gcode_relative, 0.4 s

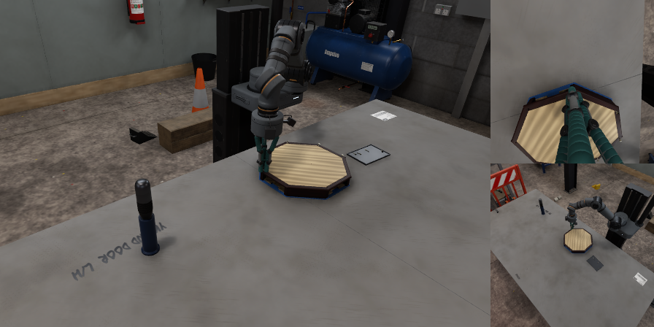R 435 -351 51, 0 0 -100, -91 -41 0, 6. Base. Camera 1182 -1118 715, -63 58 -52, 66 75 4

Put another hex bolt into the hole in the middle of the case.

G91 G1 X-0.1 Y0.0 Z5.4 A0.0 B0.0 C0.0 S0.0
